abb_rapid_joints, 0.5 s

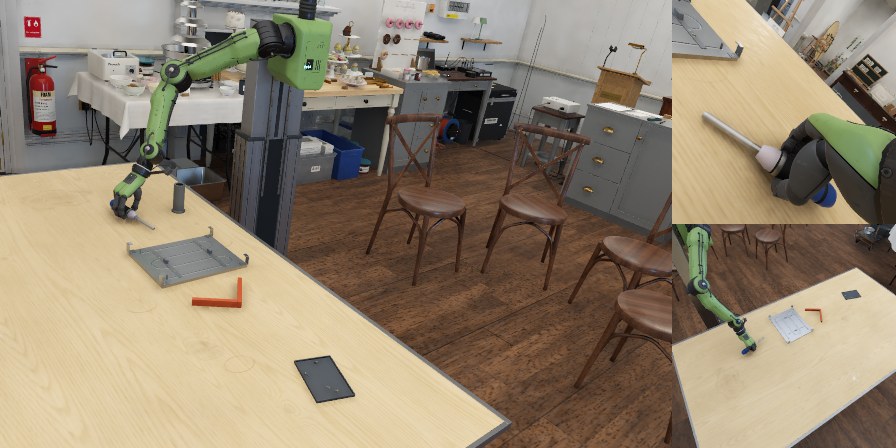R joints -45 54 64 -20 105, 102 -663 774, -6 -4 -100, 39 -92 1, 24, tips 15 27 123, 22 67 124, 7 66 123, -10 43 57. Torso joints 822. Base. Camera 1934 -1301 1657, -70 59 -40, 59 79 15
MoveAbsJ [-45.0,53.9,64.1,-20.4,105.2], vmax, fine, tool0;
g_MoveTo 24.5;
Set_thumb [14.9,27.1,122.9];
Set_index [21.8,66.7,124.2];
Set_middle [6.8,66.5,123.3];
Set_ring [-9.9,42.7,57.2];
Set_torso [822.0];
Set_base [0.0,0.0,0.0];

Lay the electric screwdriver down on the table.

MoveAbsJ [-45.2,54.1,64.3,-20.5,105.3], vmax, fine, tool0;
g_MoveTo 50.4;
Set_thumb [14.9,13.4,124.2];
Set_index [23.3,78.8,125.6];
Set_middle [5.9,78.5,125.6];
Set_ring [-9.9,40.9,65.7];
